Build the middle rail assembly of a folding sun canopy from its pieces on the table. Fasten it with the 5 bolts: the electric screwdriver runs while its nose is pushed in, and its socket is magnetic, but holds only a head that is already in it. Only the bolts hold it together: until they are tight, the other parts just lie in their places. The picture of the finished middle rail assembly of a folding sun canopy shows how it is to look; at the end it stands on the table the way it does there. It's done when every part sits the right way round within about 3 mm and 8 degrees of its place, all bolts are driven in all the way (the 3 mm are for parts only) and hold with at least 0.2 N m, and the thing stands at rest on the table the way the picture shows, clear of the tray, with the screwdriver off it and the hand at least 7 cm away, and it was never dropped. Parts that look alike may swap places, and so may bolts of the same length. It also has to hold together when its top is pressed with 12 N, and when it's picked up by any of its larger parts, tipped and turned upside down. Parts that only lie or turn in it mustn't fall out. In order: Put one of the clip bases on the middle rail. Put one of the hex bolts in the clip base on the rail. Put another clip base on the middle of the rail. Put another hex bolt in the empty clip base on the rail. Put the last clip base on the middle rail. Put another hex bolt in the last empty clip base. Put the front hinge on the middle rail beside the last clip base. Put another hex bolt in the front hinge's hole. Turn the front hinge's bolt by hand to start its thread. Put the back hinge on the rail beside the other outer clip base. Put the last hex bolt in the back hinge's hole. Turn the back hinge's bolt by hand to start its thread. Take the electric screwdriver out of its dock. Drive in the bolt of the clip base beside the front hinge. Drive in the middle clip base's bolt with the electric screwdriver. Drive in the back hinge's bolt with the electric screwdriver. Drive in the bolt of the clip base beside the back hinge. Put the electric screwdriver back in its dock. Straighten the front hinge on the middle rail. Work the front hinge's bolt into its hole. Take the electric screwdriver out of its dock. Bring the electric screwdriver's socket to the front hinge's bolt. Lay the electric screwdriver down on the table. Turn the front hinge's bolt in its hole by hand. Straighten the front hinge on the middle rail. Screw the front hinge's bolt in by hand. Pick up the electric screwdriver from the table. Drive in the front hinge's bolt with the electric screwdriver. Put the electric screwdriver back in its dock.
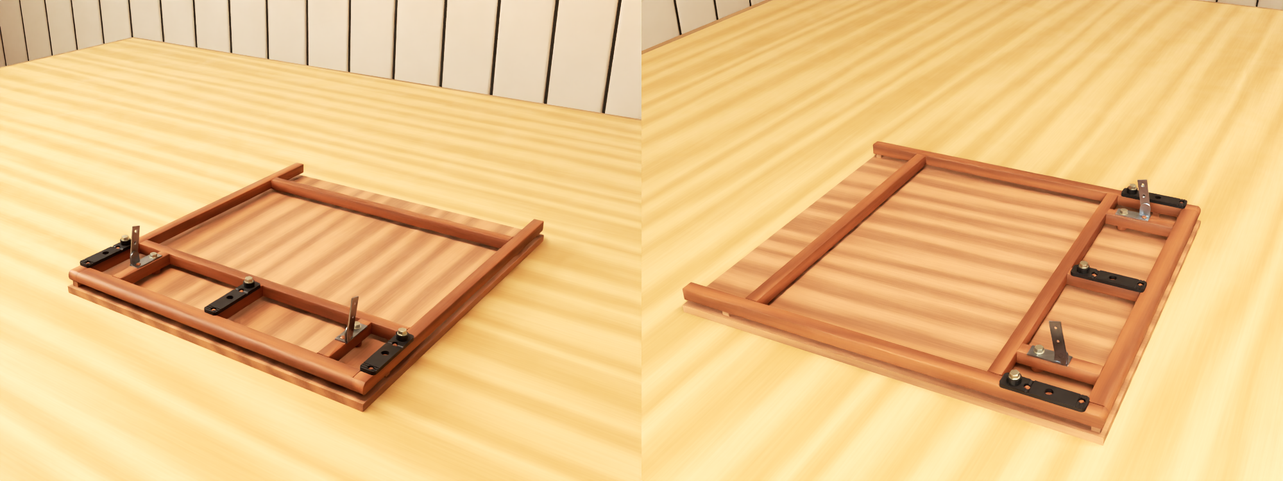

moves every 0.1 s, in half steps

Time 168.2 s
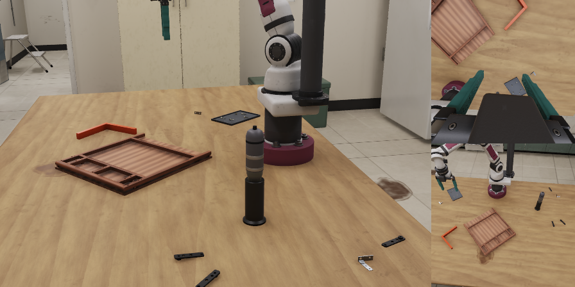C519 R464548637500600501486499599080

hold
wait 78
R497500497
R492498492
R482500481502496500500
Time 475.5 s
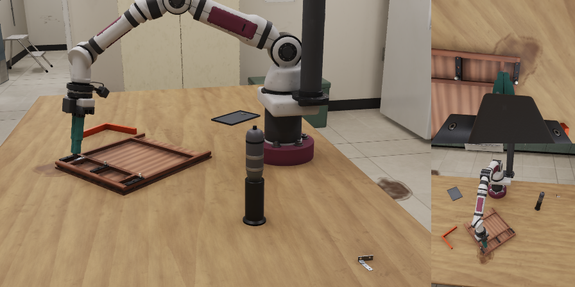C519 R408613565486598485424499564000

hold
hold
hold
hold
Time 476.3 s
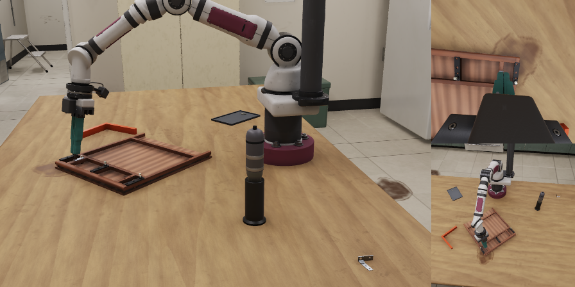C519 R407614565486598485424499564000

R498500498
R500500498
R502500500
hold
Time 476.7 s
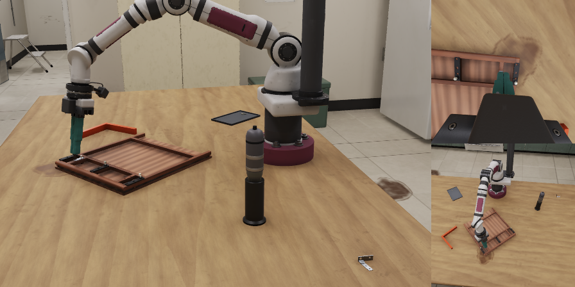C519 R407614565486598485424499564000

R500502500
hold
R500502500
R500504500
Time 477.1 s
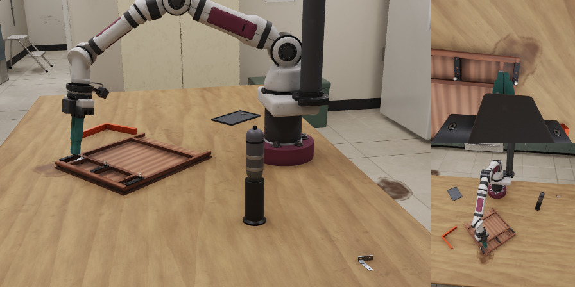C519 R407614565486598485424499564000

hold
R500500500
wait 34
R500500500500500500514
R500500500500500500511
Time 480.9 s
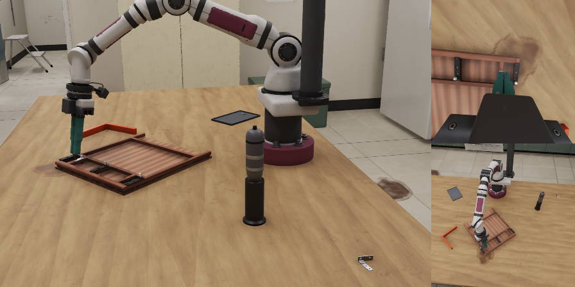C519 R407614565486598485424499564008

hold
hold
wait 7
R500496500
R502492500
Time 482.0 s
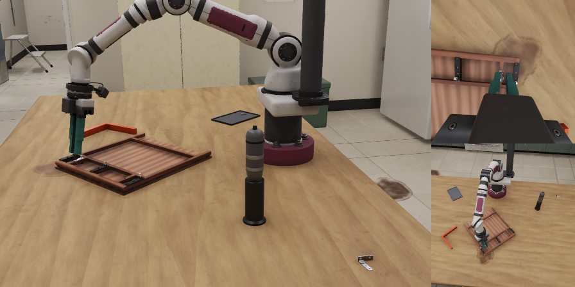C519 R407613565486598485424499564011

R502486502
R502482502
R502478502
R502476502
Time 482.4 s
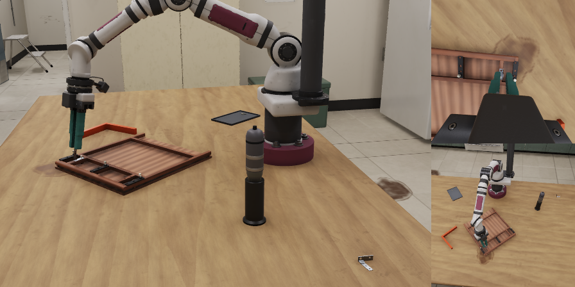C519 R408609565486598485424499564011

R502480502
R502484502
R502490502
hold
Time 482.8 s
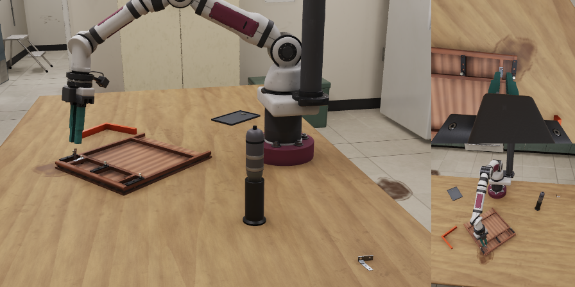C519 R408606566486598485424499564011

hold
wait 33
R500500500500502500500
R502498500500508498500
R506498501503516497500
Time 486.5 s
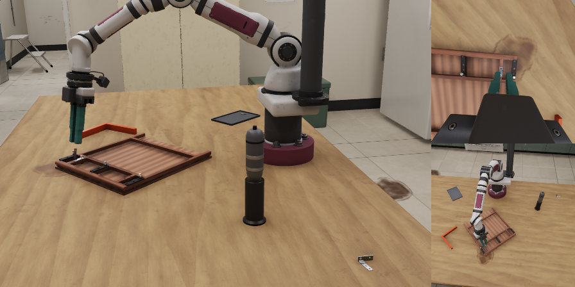C519 R408606566486598485425499566011

R512502503504530493500
R516506504506544491509
R519514504509554490500
R517522506509554490500
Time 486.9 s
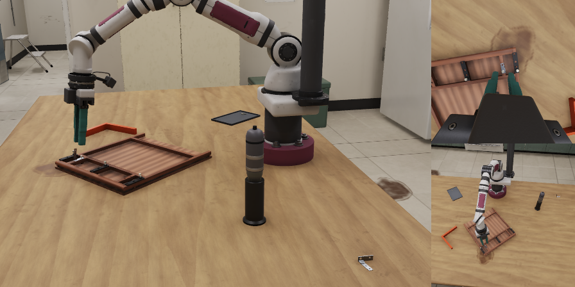C519 R411608566488599493447500585020

R511528505506542491500
R506528501503528495500
R500524500
R498518500500504500500
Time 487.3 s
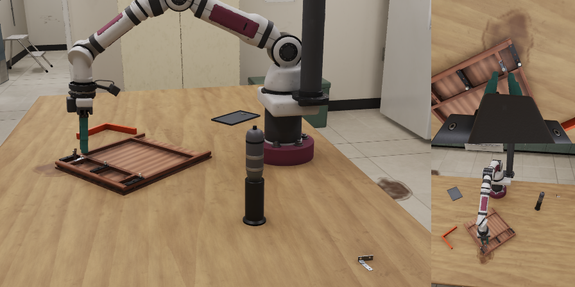C519 R413613567492600498467499594020

R498510500
hold
hold
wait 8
R498502500
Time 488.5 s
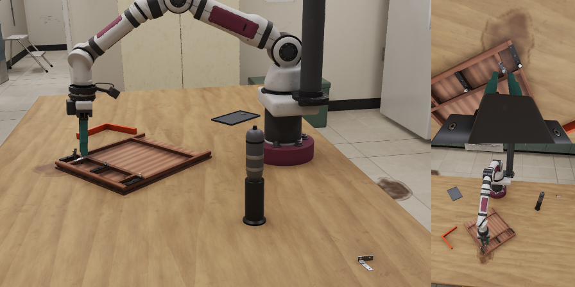C519 R412614567491600498467499594020

R498506500
R498508500500494500500
R496512499502484500500
R496510501504460501500
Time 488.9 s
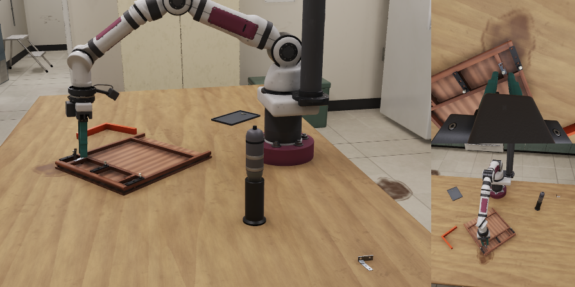C519 R412616567492600498462499593020

R498506502506430501500
R498500502506420501500
R500500502506430501500
R500500502504454501500
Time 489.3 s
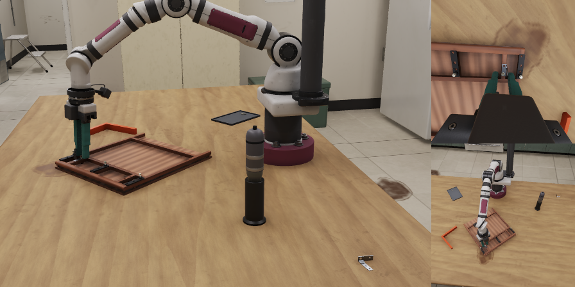C519 R411617567492600498423495563020

R500500500502480500500
R500500500
hold
hold
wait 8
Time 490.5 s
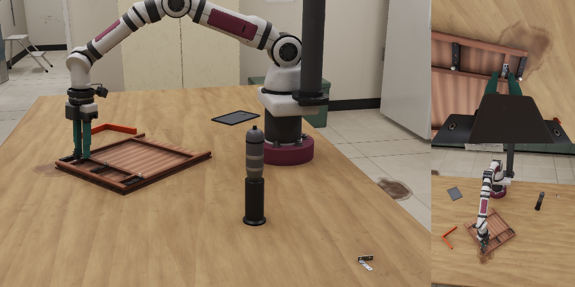C519 R411617567492600498417494556020

hold
R500500500500500500497
R500500500500500500509
hold
R500500500500500500497
hold
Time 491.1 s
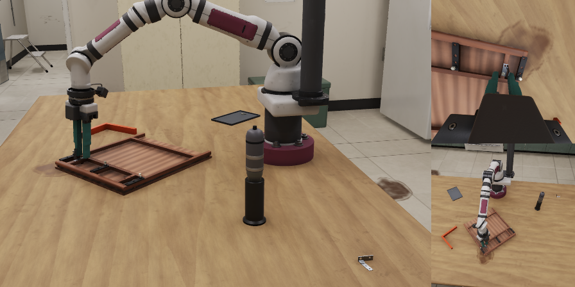C519 R411617567492600498417494556019

hold
hold
R500500500500500500497
hold
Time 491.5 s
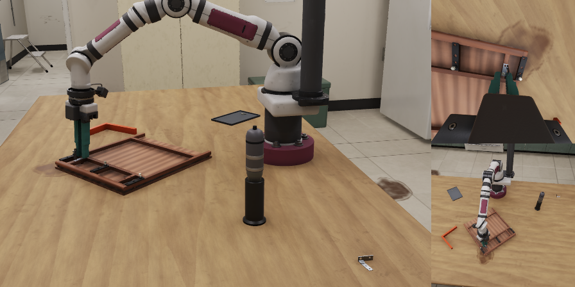C519 R411617567492600498417494556011

R500500500500500500497
hold
hold
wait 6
R500500500500500500497
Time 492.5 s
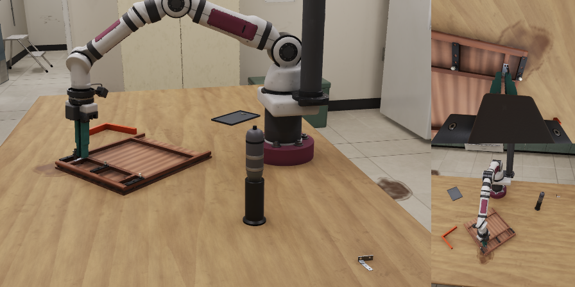C519 R411617567492600498417494556007

R500502500
R500504500
hold
R500506500
hold
R500504500
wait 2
R502504498
R502504500
hold
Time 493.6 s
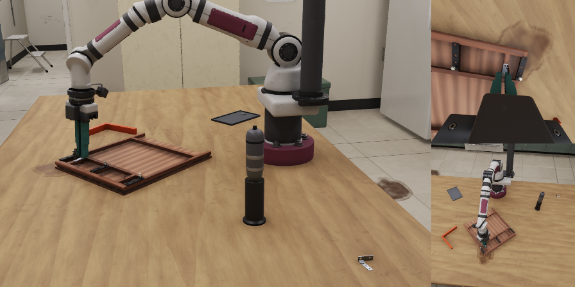C519 R411617567492600498417494556006

hold
R500506502
hold
R500504502
hold
R498504500
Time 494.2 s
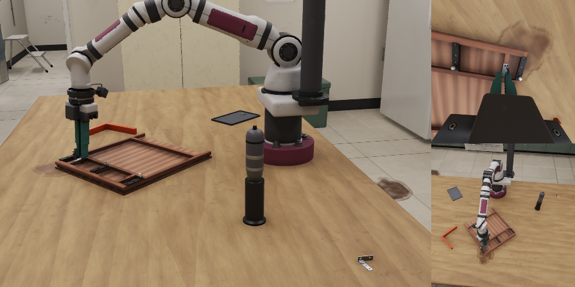C519 R411617567492600498417494556006

hold
hold
R498504498
R500504498
